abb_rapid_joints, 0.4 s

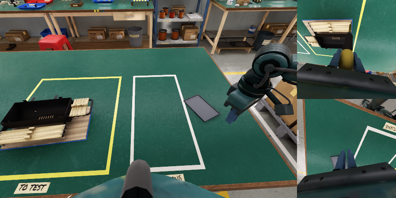R joints 89 70 -91 121 -91 88 -158, 379 -290 147, -1 1 -100, -50 87 1, 9. L joints 72 102 -66 102 99 -70 -9, 400 531 234, 44 -8 -89, 18 98 0, 35. Torso joints 350. Base. Camera 110 -5 520, 70 -4 -71, -6 -100 0
T_ROB_R: MoveAbsJ [89.0,69.6,-90.9,121.0,-91.1,88.5,-158.4], vmax, fine, tool0;
T_ROB_R: g_MoveTo 8.6;
T_ROB_L: MoveAbsJ [72.3,101.5,-65.8,102.0,98.9,-69.9,-9.1], vmax, fine, tool0;
T_ROB_L: g_MoveTo 34.8;
Set_torso [350.3];
Set_base [0.0,0.0,0.0];

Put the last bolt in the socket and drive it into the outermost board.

T_ROB_R: MoveAbsJ [88.9,69.6,-90.9,121.0,-91.1,88.5,-158.4], vmax, fine, tool0;
T_ROB_R: g_MoveTo 9.3;
T_ROB_L: MoveAbsJ [72.5,101.7,-65.3,102.3,99.0,-70.5,-8.8], vmax, fine, tool0;
T_ROB_L: g_MoveTo 0.1;
Set_base [0.0,0.2,0.0];
